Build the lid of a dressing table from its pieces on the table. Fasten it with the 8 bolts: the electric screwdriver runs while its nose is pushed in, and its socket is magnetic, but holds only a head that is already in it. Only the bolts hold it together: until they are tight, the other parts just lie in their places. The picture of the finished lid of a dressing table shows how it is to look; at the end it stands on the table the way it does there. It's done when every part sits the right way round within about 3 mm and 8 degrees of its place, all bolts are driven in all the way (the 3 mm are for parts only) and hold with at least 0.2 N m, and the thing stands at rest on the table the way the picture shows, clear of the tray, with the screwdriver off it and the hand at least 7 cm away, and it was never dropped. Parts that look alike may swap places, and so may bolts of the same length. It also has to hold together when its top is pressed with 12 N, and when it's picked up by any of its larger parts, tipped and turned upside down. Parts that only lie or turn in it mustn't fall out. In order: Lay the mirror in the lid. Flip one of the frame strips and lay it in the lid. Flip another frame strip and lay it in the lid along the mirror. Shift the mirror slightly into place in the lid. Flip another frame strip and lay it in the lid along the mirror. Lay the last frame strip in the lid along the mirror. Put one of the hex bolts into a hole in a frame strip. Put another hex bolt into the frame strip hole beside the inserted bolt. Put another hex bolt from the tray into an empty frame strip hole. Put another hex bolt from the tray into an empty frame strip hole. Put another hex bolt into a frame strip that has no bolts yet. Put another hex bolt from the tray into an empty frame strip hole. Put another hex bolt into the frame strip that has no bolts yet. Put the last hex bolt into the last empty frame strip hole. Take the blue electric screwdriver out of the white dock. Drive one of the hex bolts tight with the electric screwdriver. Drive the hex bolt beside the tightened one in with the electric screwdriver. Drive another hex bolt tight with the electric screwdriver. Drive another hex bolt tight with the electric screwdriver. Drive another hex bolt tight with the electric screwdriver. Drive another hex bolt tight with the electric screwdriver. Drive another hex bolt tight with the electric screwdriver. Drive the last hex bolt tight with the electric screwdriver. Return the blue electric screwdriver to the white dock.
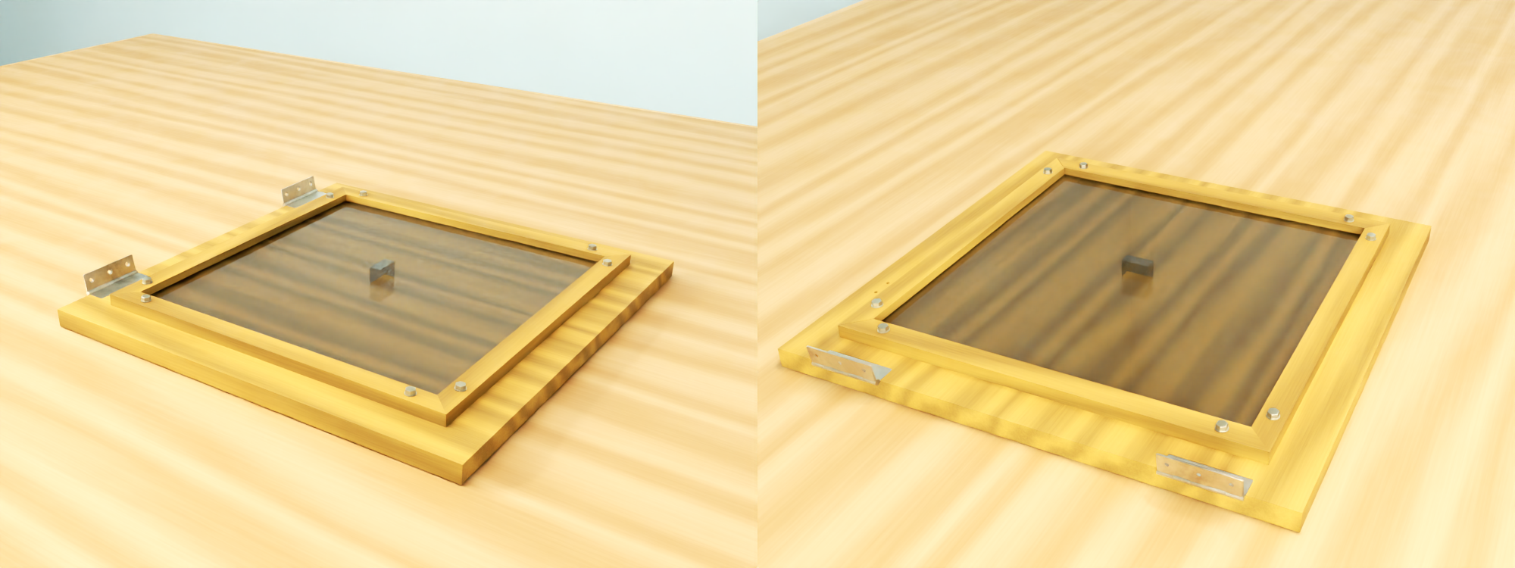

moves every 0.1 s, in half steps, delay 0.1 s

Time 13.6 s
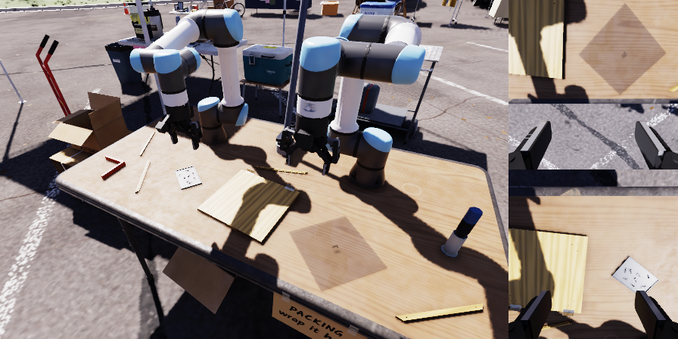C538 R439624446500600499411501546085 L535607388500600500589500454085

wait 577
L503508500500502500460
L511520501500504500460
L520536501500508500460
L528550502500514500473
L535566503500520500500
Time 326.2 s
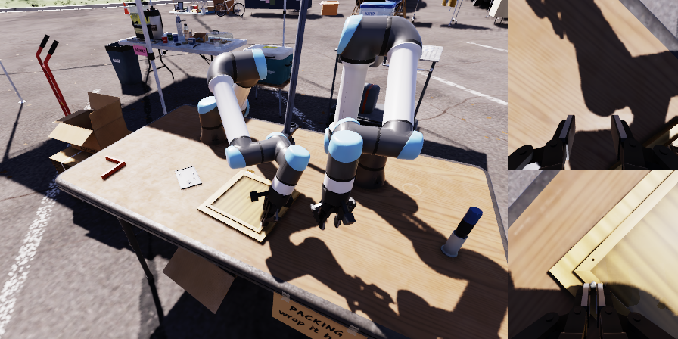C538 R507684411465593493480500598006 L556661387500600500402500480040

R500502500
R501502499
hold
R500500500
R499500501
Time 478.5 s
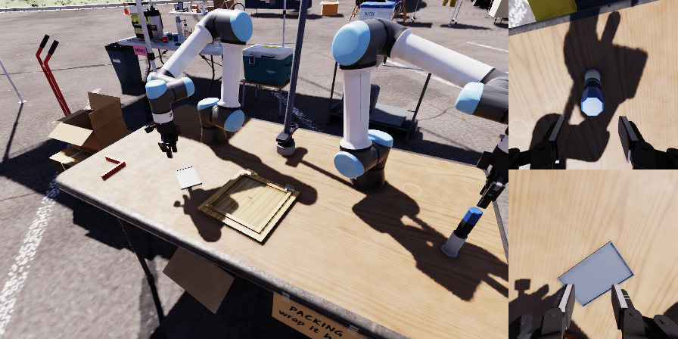C538 R408661492500600500520500598041 L660635386500600500436500423055

L499504499
hold
hold
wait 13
L501508501
L501518501
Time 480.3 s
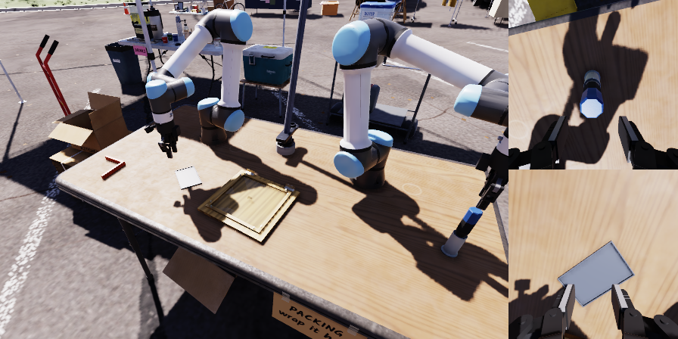C538 R408661492500600500520500598041 L660636386500600499436500423055

L501530501
L501542501
L503554500
L503562500
L500556500
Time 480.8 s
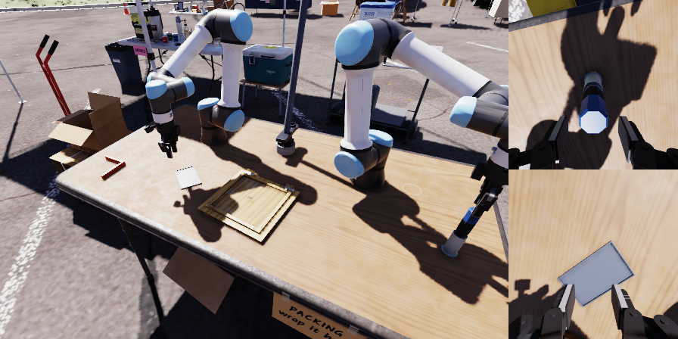C538 R408661492500600500520500598041 L661646386500600500436500423055

L499542501
L500528500500502500500
L500520500
L500512500
L500506500
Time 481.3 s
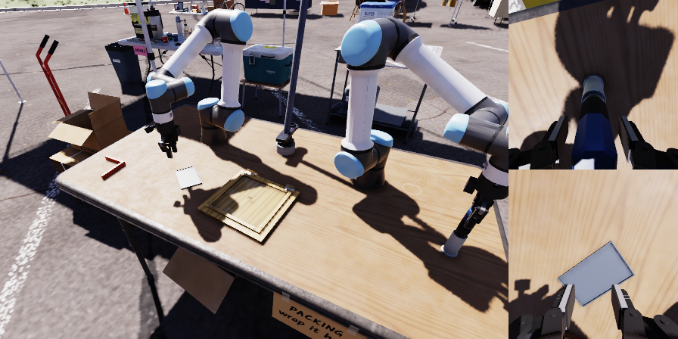C538 R408661492500600500520500598041 L661657386500600500436500423055

L500504500
hold
hold
L500500500500500500460
L500500500500500500460
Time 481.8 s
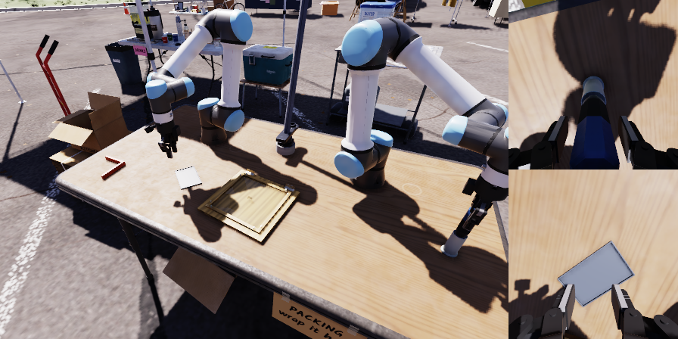C538 R408661492500600500520500598041 L661658386500600500436500423055

L500500500500500500460
L500500500500500500467
hold
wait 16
L500486500
L500470500
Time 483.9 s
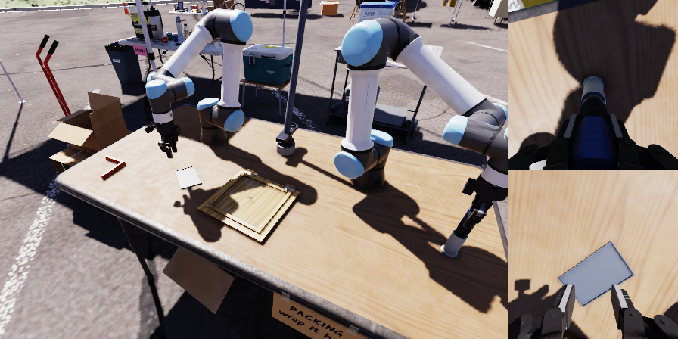C538 R408661492500600500520500598041 L661658386500600500436500423033

L500446500
L500430500
L501412499
L500398500
L488394505
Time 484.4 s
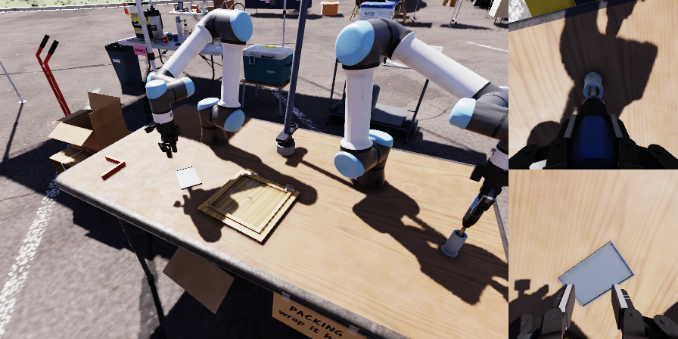C538 R409661492500600500520500598041 L661643386500600499436500423033

L472404514
L447432528
L421470541
L408496547
L407508552501502499500
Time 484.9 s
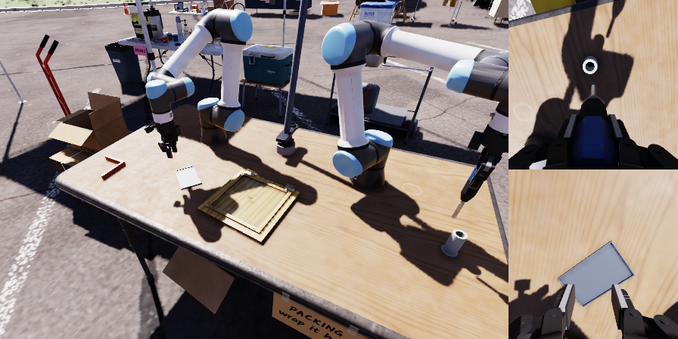C538 R408661492500600500520500598041 L649622392500600500436500423033

L407512552
L405510550
L404510549
L405510550500502503500
L405512550
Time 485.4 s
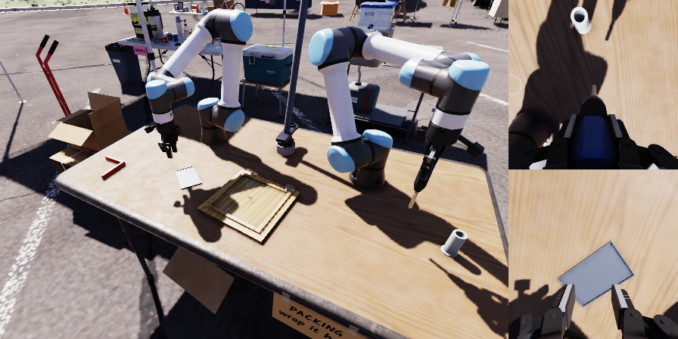C538 R408661492500600500520500598041 L623625406501600500435501424033

L407510549
L405510550
L405512550501502501500
L404512549
L407512546
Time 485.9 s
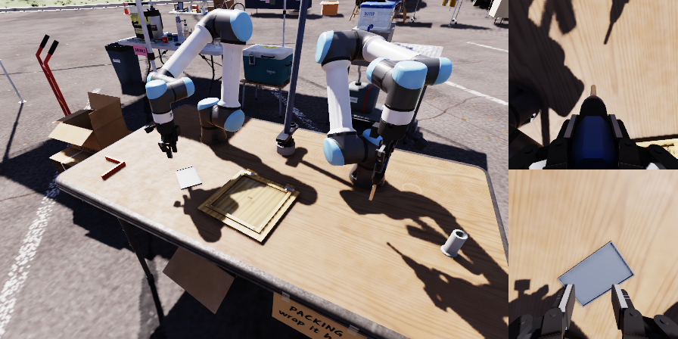C538 R408661492500600500520500598041 L597629420501600500434501425033

L407512546
L405512547500502503500
L407510549
L407510549
L404510549
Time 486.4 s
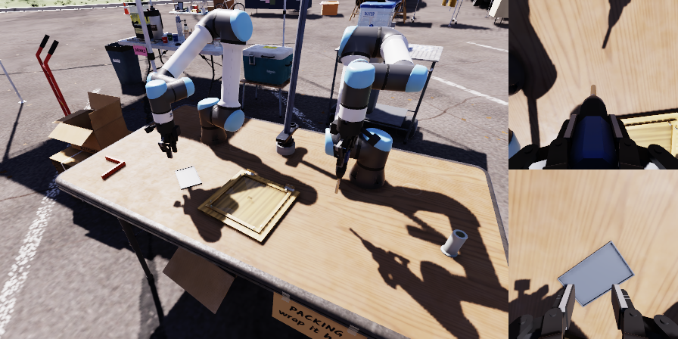C538 R408661492500600500520500598041 L571633433501600500433501425033

L404512549501502501500
L404512549
L405512547
L408520547
L413532543
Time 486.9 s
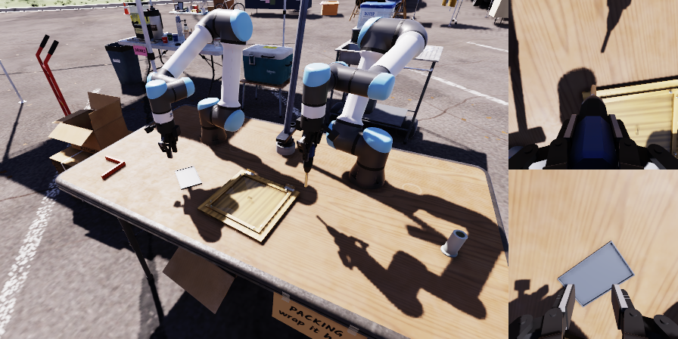C538 R409660492500600500520500598041 L545637447502600500433501426033

L437538529
L469538514
L488532505
L496522498
L500512497
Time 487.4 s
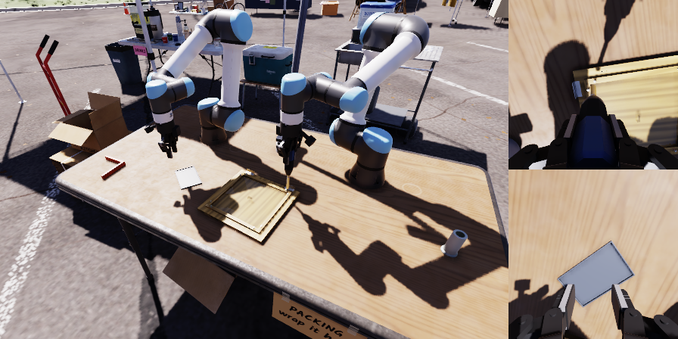C538 R408661492500600500520500598041 L532646454501600500433501426033

L500506500
L499502499
hold
hold
hold
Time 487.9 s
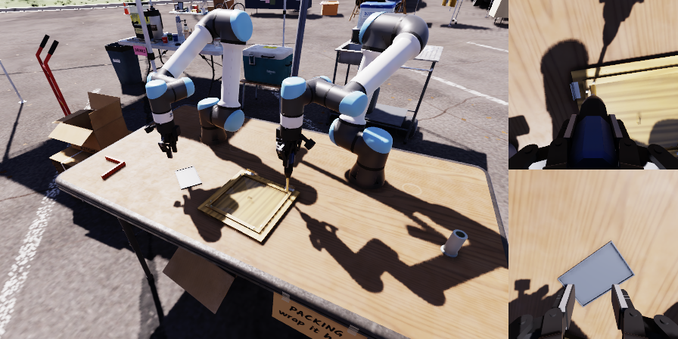C538 R408661492500600500520500598041 L532649454500600500433500426033

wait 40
L503502497
L506506495
L506508495
L504508496
L503508497
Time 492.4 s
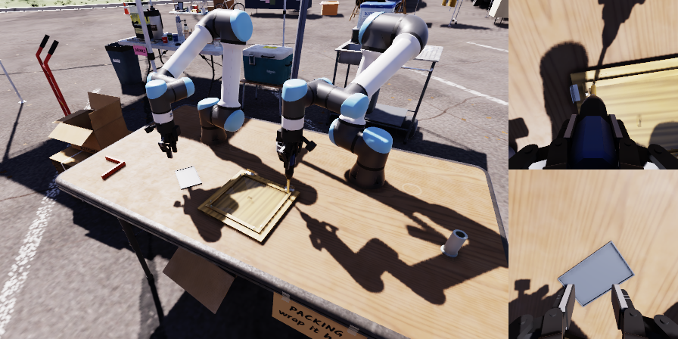C538 R408661492500600500520500598041 L532650453500600500433500426033

L501508499
L500508500
L500508500
L500510500
hold
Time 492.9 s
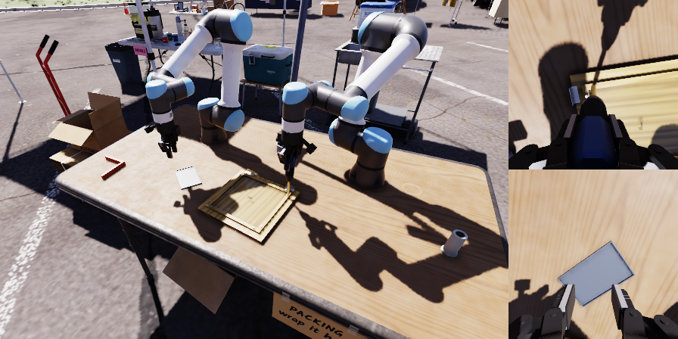C538 R408661492500600500520500598041 L533652453500600501433501426033

hold
hold
L500506500
hold
L501506501
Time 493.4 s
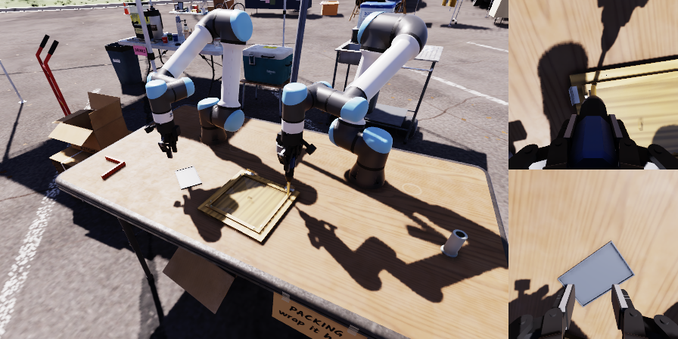C538 R408661492500600500520500598041 L533653453500600501433501426033

L501506501
hold
L500508500
hold
hold
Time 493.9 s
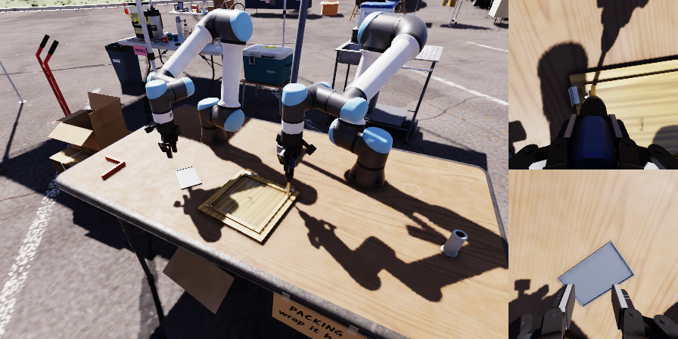C538 R408661492500600500520500598041 L533653453501600501433501426033

hold
L503506500
L503508500
hold
hold
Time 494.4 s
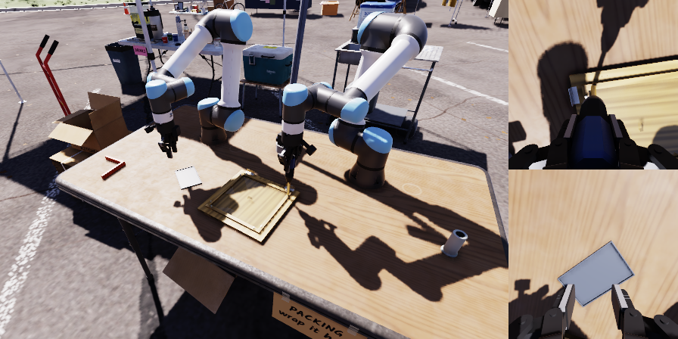C538 R408661492500600500520500598041 L533653453500600501433501426033

hold
L500508500
hold
hold
hold
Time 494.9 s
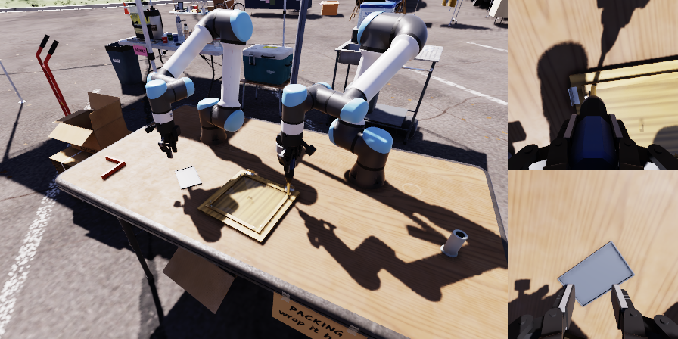C538 R408661492500600500520500598041 L533654453500600501433501426033

hold
L501508501
hold
hold
hold
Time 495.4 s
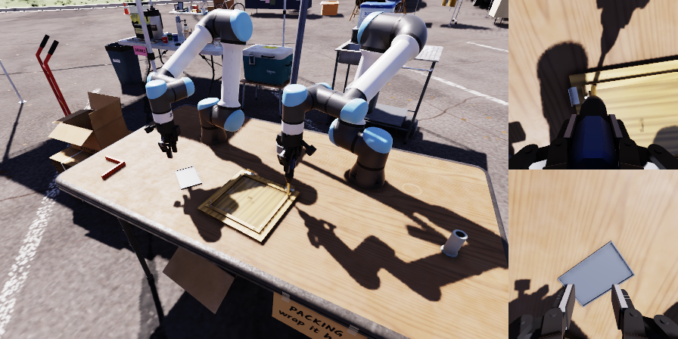C538 R408661492500600500520500598041 L533654453500600501433501426033

hold
hold
hold
L500508500
hold
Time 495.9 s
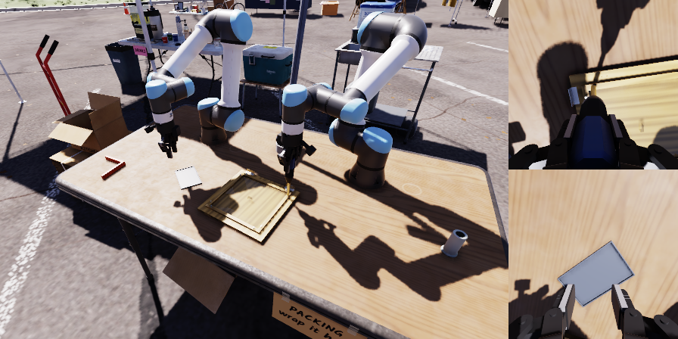C538 R408661492500600500520500598041 L533654453500600501433501426033

hold
hold
L501508501
hold
hold
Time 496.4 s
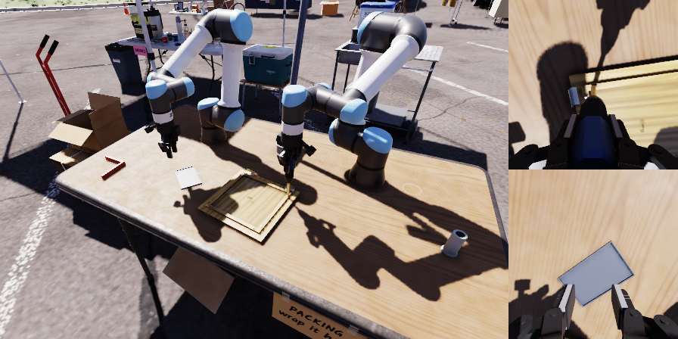C538 R408661492500600500520500598041 L533654453500600501433501426033

hold
hold
hold
L501508499
hold
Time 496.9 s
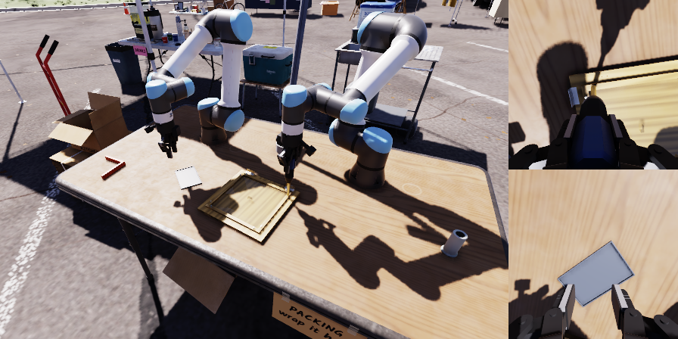C538 R408661492500600500520500598041 L533654453500600501433501426033

hold
L501506501497502500500
L501508501
hold
hold
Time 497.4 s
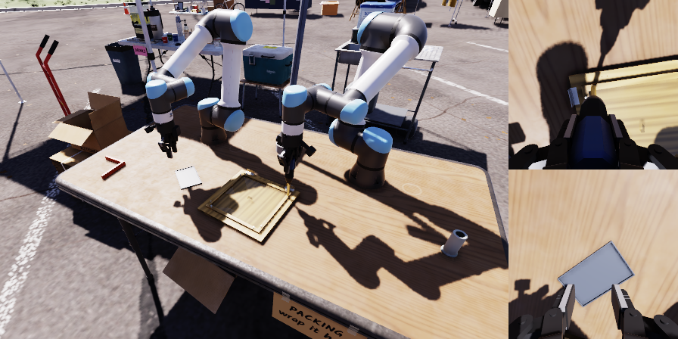C538 R408661492500600500520500598041 L533655453500600501432501426033

hold
hold
hold
hold
L500506500
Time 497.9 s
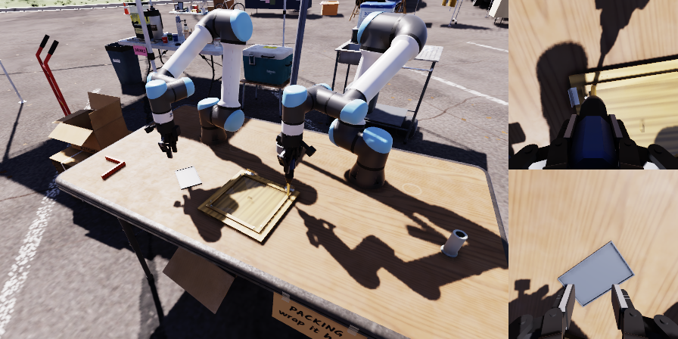C538 R408661492500600500520500598041 L533655453500600501432501427033

hold
hold
hold
hold
hold
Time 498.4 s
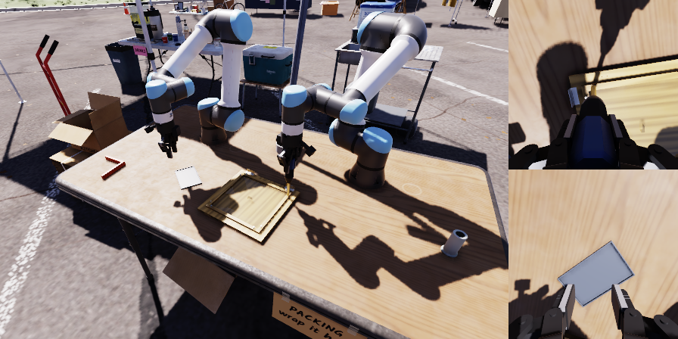C538 R408661492500600500520500598041 L533655453501600500432501427033

hold
hold
hold
hold
hold
